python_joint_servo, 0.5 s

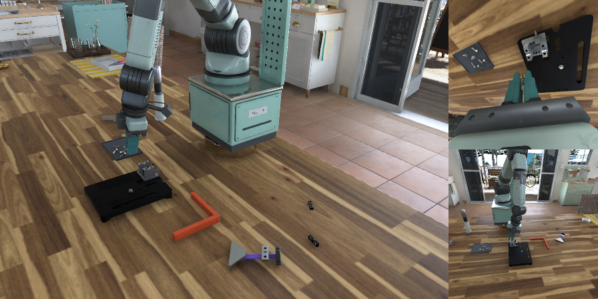R joints -26 40 -10 126 -33 18 60, 381 25 118, 8 -26 -96, 18 95 -24, 11. Camera 705 935 613, -51 -71 -47, -81 58 1
arm.servo_j([-0.446, 0.703, -0.172, 2.192, -0.574, 0.306, 1.039])
arm.gripper.move(0.011)

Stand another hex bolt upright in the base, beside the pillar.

arm.servo_j([-0.736, 0.801, -0.311, 2.236, -0.354, 0.010, 1.416])
arm.gripper.move(0.000)
